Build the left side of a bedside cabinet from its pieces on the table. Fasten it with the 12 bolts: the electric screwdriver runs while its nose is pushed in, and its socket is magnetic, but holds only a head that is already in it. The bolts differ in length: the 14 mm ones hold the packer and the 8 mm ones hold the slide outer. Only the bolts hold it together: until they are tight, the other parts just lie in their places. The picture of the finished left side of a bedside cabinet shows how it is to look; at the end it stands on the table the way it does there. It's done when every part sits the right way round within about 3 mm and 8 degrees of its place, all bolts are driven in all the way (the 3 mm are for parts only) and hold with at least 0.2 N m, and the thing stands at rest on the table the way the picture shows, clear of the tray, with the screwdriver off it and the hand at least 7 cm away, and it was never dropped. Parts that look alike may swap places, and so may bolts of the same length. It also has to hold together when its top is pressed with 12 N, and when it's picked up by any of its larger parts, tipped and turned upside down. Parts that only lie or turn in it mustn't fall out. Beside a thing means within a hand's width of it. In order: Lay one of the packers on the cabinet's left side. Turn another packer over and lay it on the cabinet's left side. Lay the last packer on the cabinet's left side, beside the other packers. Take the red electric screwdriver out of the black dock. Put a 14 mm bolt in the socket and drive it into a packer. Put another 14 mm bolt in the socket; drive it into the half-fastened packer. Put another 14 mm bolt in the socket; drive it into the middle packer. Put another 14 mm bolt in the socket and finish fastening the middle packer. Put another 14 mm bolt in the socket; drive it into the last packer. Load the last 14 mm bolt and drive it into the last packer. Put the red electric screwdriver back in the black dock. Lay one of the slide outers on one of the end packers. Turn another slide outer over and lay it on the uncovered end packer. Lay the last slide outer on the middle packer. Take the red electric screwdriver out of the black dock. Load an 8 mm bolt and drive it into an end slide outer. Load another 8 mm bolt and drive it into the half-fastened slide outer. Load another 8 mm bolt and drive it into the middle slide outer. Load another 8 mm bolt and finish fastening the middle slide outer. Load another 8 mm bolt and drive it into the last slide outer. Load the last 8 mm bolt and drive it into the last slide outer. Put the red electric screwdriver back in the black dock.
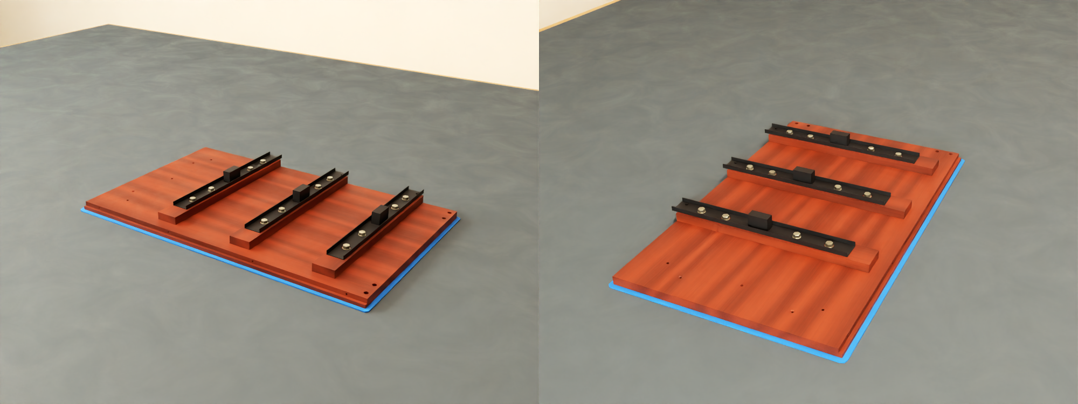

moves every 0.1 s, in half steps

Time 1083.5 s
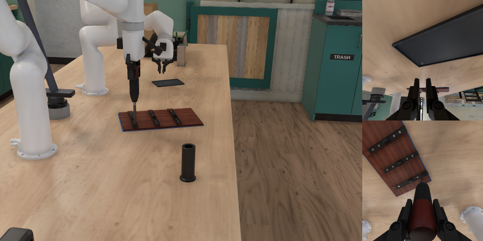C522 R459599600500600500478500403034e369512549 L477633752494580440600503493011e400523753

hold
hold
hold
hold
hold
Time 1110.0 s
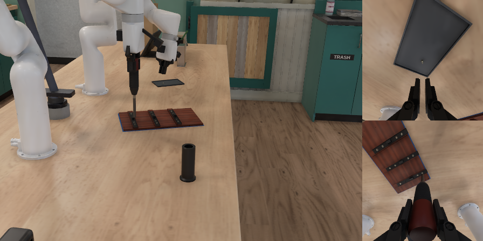C522 R459592600500600500478500403034e367512549 L478633748483598487577505437008e404514734

L495490497518490483500
L498488500513492486500
L503490496508496491500
L502496500
hold
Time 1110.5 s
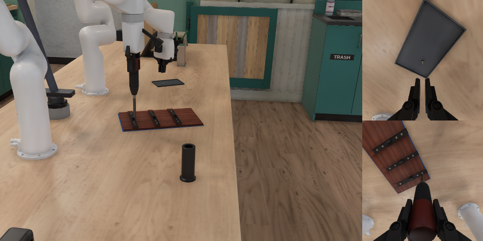C522 R459592600500600500478500403034e367512549 L477631747492600495581503441008e395513732

hold
hold
hold
L500500500
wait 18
L498506500
L496514499
L495528497498500502500
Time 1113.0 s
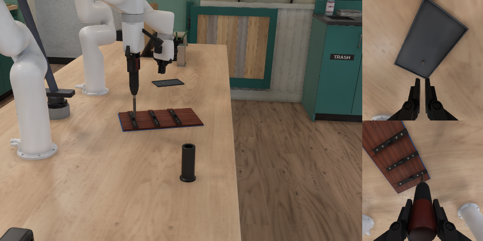C522 R459592600500600500478500403034e367512549 L477633747492599494580503441008e396513732

L496538497
L496546497
L496546499500498500500e550496473
L498540500
L500534502500498498500
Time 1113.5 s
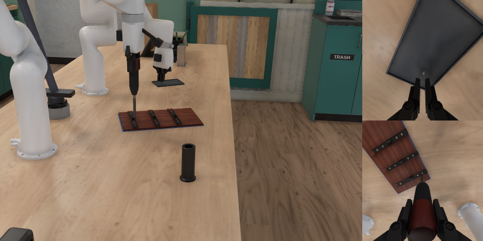C522 R459592600500600500478500403034e367512549 L476644747491599493581503441008e407512728

L500526498
L500518500
L500510498
L498506502
hold
hold
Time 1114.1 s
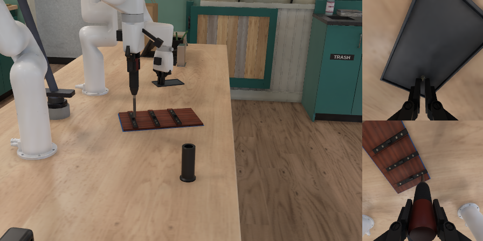C522 R459592600500600500478500403034e367512549 L476647747492599493581503442008e408514733

hold
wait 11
L498500500
L498500500500500502503
L498500500500500502503
L500500500500500500503
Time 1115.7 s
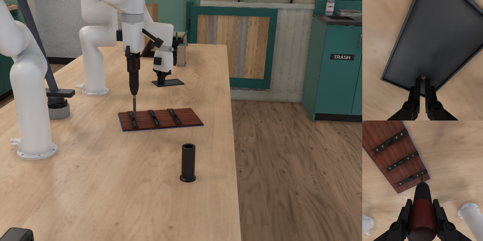C522 R459592600500600500478500403034e367512549 L476647747491599493581503442009e408514733

hold
L500500498500500500497
hold
hold
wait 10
L502500502
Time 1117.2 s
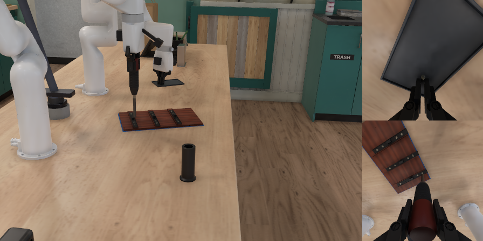C522 R459592600500600500478500403034e367512549 L476647747491599493581503442005e408514733

hold
L502498502
L502500502
hold
L502502502
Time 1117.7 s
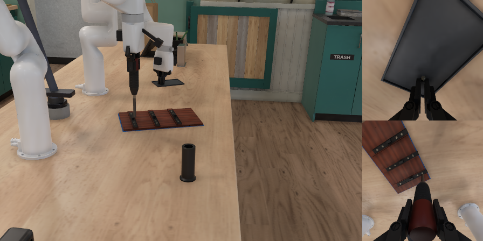C522 R459592600500600500478500403034e367512549 L476647747491599493581503442005e408514734

L502502502
hold
hold
L500502500500500500495
hold
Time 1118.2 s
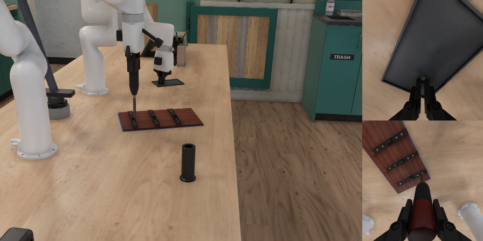C522 R459592600500600500478500403034e367512549 L477647747491599493581503442005e409514734

hold
hold
hold
hold
hold
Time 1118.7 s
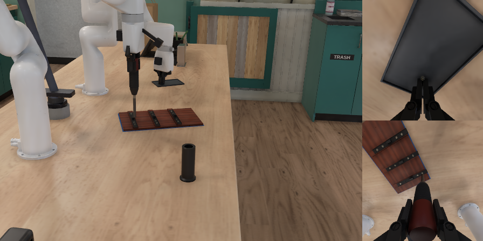C522 R459592600500600500478500403034e367512549 L477647747491599493581503442002e409514734

hold
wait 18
L498500502
L500494502
L500484498500496502500
L504470489499490504500
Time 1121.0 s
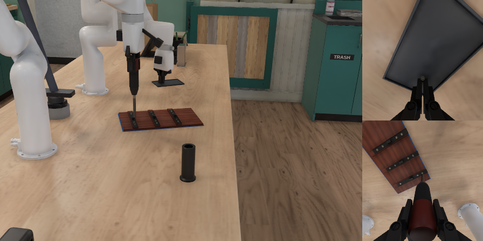C522 R459592600500600500478500403034e367512549 L477645747491599493582504443002e408514732

L503466476496478507500
L504468460495462513500
L505474444494446521500
L510478429494434527500
L509482424495426534500
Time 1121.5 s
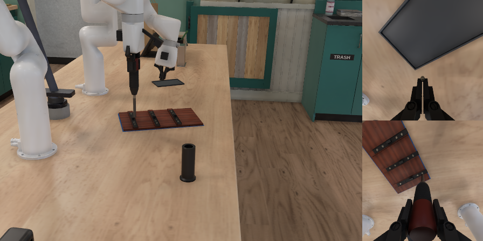C522 R459592600500600500478500403034e367512549 L479638734480596483597517483002e410512724

L510482418497424536500
L510482420500426539500
L510484420502430541500
L512484421505430546500
L511486423507432546500
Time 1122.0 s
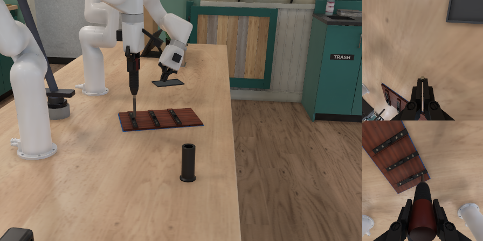C522 R459592600500600500478500403034e367512549 L481634713463586466575550543002e417516735

R501496504 L512484419511432549500
R503490515500504500500 L510484420512436551500
R508480532500512500500 L510484420514438554500
R514468554500520500500 L510484420517440556500
R518458571500526500500 L509484422519444557500e551530512
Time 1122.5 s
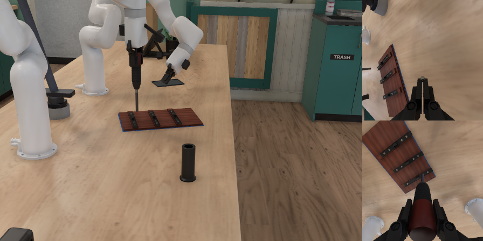C522 R461587608500600500468500405034e371511550 L484630693449570451512563577002e430523739

R524452584500530500500 L511484423521448559500
R529448591500534500500 L511486425522448562500
R528446593502534500500 L511484425526452564500
R526444595502534500500 L511484425525456566500
R524446593500532498500 L511484423525460566500
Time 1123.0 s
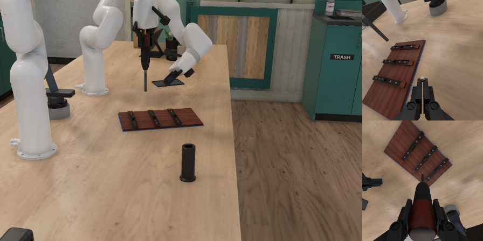C522 R468574632499600500441500419034e390511556 L487626673438549440449533580002e443531738

R526454585500530500500 L509488426525466560500
R528468575500524500500 L498490430521474549500
R531482559502516500500 L486492438515482536500
R527498546 L477496453508488520500e502498492
R526504532 L473498462504494509500
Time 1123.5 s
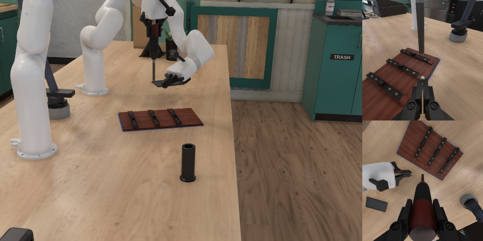C522 R475569647499600500430500429034e410516563 L484624657434536434430501571002e450535734

R518506520500500498500 L478498477
R512500511 L487498485
hold
hold
hold
hold
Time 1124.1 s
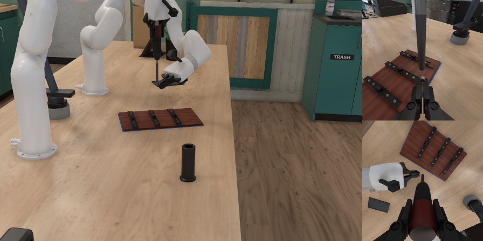C522 R477570649500600501430500429034e413518565 L482623655434537434429500571002e449534733

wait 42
R500498502
R503498505
R505500507
R509502508
R510504510
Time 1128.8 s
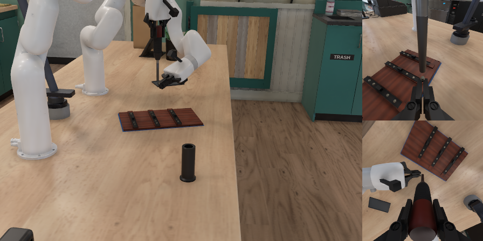C522 R478571651500600501430500429034e414519566 L482623655434537434429500571002e449534733

R510504510
R505504505
R500504502 L500498500
R500502500
R500500500
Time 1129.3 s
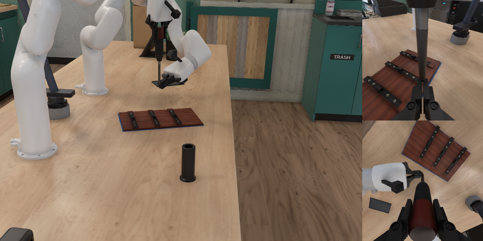C522 R479572652500600501430500429034e416520567 L482623655434537434429500571002e449533733

hold
hold
hold
hold
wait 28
R500500500500484500500
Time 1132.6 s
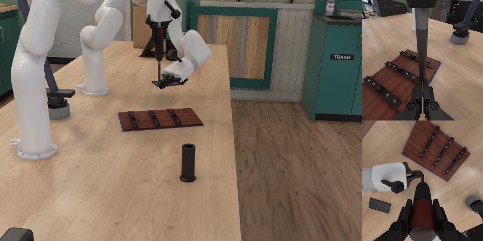C522 R479572652500600501430500428034e416520567 L482623655434537434429500571002e448533733

R500500500500454500500
R500502500500432500500
R500502500500424500500
R502500498500438500500
R500498500500468500500
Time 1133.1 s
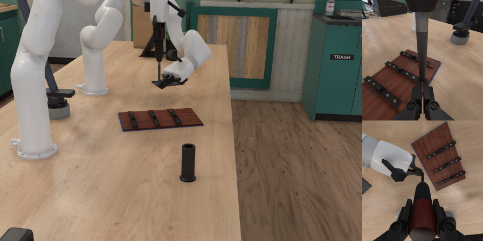C522 R479572652500600500477500403034e417520566 L482623655434537434429500571002e448533733

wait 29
R500496500
hold
R500494500
hold
hold
hold
hold
hold
hold
hold
hold
hold
hold
L500502500500500500500
hold
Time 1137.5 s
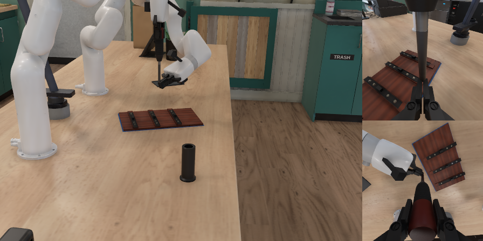C522 R479572652500600500478500403034e417520566 L482623655434536434429501571002e449534733

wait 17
R500498500
L498502500500500500514
R500500500 L498502500500500500508
hold
hold
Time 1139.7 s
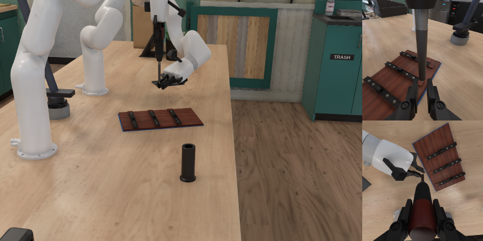C522 R479572652500600500478500403034e417520566 L482623655434536434429500571014e449534733

hold
hold
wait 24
L502500502
R498496498 L507500505
L516500513
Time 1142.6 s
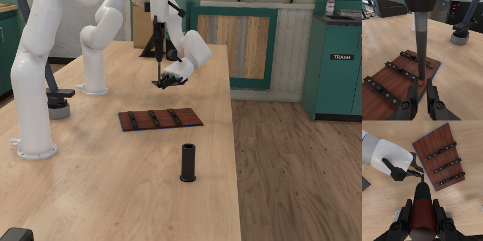C522 R479572652500600500478500403034e417520566 L482623655434536434429501571014e449534733

R497496495 L525498526
R495496495 L536496536
R493494493 L546494546
R492494490 L549490551
R485502483 L553480553
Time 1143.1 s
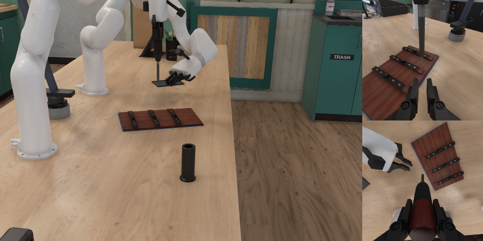C522 R478572650500600500478500403034e415519565 L492622665435536434429501570014e451538736

R475508473 L556476554
R460520455 L553476551
R451532441 L543480541
R441542429 L531486529
R438544424 L517492516
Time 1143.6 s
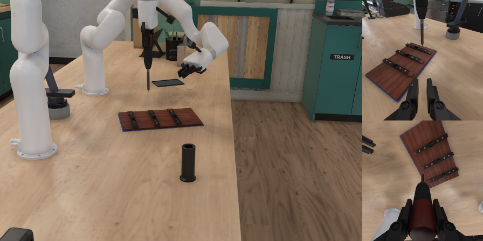C522 R467578638500600501478501402034e397512558 L504617676435537434429501570014e455543738

R438544424
R444544436 L502498502
R457542451
R472534466
R486524481 L500500500
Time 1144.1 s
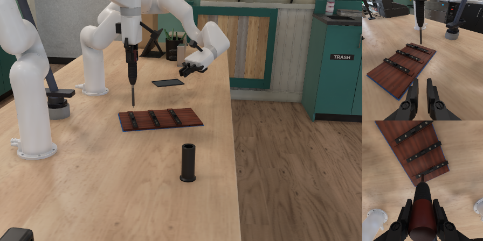C522 R455590623500600501478501403034e375511554 L505616677434536434429501571014e455544738

R493512493
R496504499
hold
hold
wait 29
R500500500
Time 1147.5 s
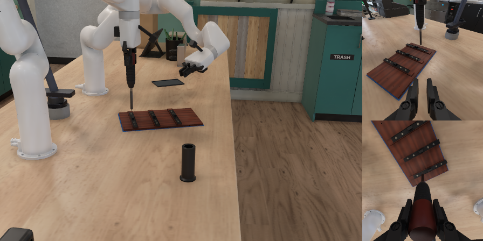C522 R454592622500600500478500403034e374511554 L505616677434536434429501571014e455544738

R502506500
R500510498
R500510498
R500508500
R500510500
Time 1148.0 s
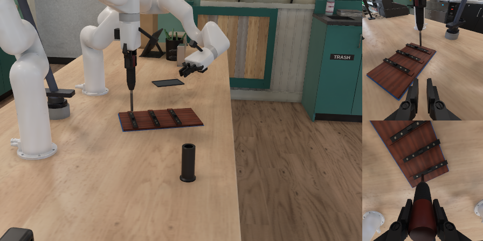C522 R454594622500600500478500403034e374511554 L505616677434536434429501571014e455544738

R498512500
R500510500
R500508500
R500508498
R502506500
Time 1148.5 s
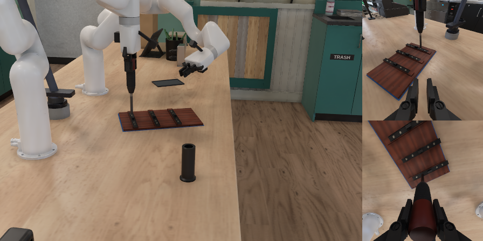C522 R454597622500600500478500403034e375511554 L505616677434536434429501571014e455544738

R500506500
R500504500
hold
R500500500
hold
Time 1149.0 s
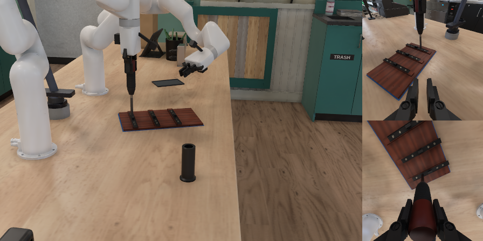C522 R454599622500600500478500403034e375511554 L505616677434536434429501571014e455544738

hold
hold
hold
hold
hold
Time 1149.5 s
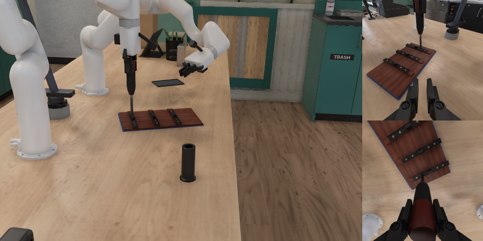C522 R454599622500600500478500403034e375511554 L505616677434536434429501571014e455544738

hold
hold
hold
hold
hold
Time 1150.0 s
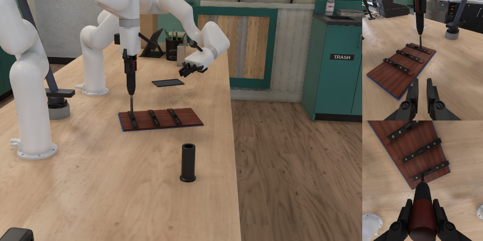C522 R454599622500600501478501403034e375511554 L505616677434536434429501571014e455544738

hold
hold
hold
hold
hold
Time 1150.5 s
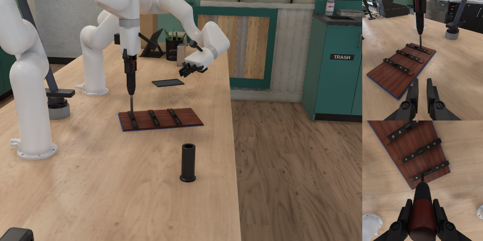C522 R454599622500600501478500403034e375511554 L505616677434536434429501571014e455544738

hold
hold
hold
R498500498
R496500497
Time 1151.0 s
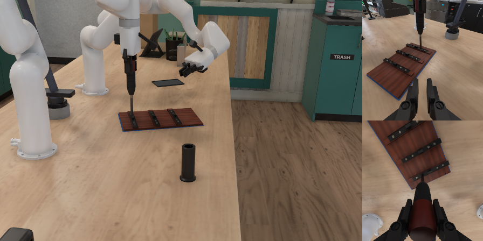C522 R454599622500600501478501403034e375511554 L505616677434536434429501571014e455544738

R495500497
hold
hold
R500500500
hold
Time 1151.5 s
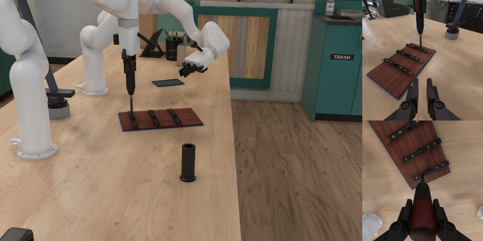C522 R453599622501600501478501403034e374511554 L505616677434536434429501571014e455544738

hold
R500500500
hold
hold
hold
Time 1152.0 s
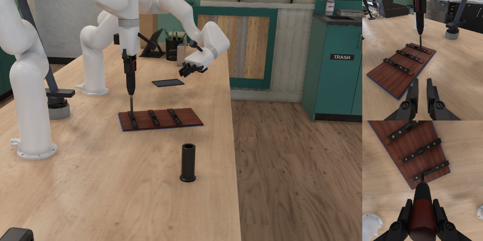C522 R453599622501600501478501403034e374511554 L505616677434536434429501571014e455544738

hold
hold
hold
hold
hold
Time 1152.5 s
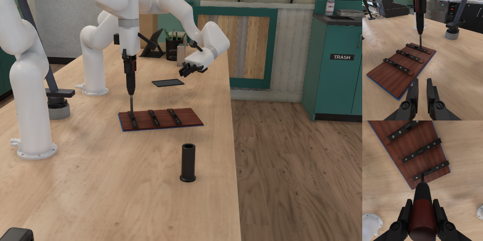C522 R453599622501600501478501403034e374511554 L505616677434536434429501571014e455544738

hold
hold
hold
hold
hold
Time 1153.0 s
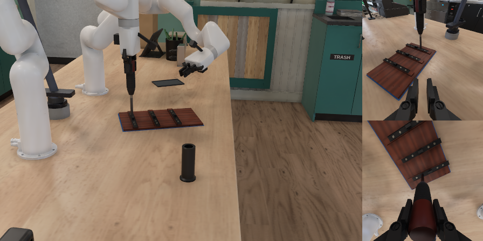C522 R453599622501600501478501403034e374511554 L505616677434536434429501571014e455544738

hold
hold
hold
hold
R500502500
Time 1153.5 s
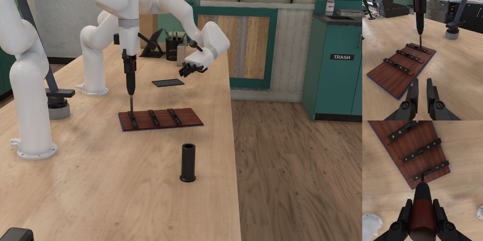C522 R453599622501600501478501403034e374511554 L505616677434536434429501571014e455544738

R502506500
hold
R502508500
hold
R500508500
